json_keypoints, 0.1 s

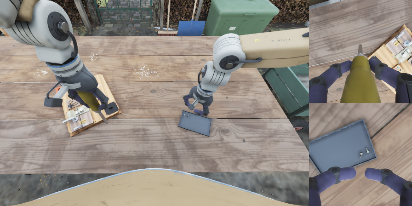R 390 -172 76, 4 4 -100, 69 72 6, 12, tips 0 -15 130, 0 14 131. L 303 186 252, -2 2 -100, 19 98 1, 22, tips 0 19 146, 0 -19 146. Base. Head 0 57. Camera 93 2 593, 54 0 -84, 0 -100 0
{"right": {"points": [384.8, -177.7, 196.1, 378.7, -184.0, 75.3, 400.6, -160.9, 77.3], "thumb": [0.0, -14.5, 130.0], "index": [0.0, 13.9, 130.5]}, "left": {"points": [305.4, 184.1, 372.4, 307.3, 206.8, 252.7, 299.2, 165.8, 252.1], "thumb": [0.0, 19.4, 145.5], "index": [0.0, -19.0, 145.9]}, "base": [0.0, 0.0, 0.000], "head": [-0.001, 0.994]}

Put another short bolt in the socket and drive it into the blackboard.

{"right": {"points": [384.2, -180.2, 195.9, 378.1, -186.4, 75.1, 400.1, -163.3, 77.0], "thumb": [0.0, -15.0, 130.5], "index": [0.0, 14.2, 130.7]}, "left": {"points": [304.8, 181.3, 374.0, 305.3, 196.8, 254.2, 300.0, 170.1, 253.8], "thumb": [0.0, -10.4, 129.8], "index": [0.0, 23.4, 119.5]}, "base": [0.0, 0.1, 0.000]}
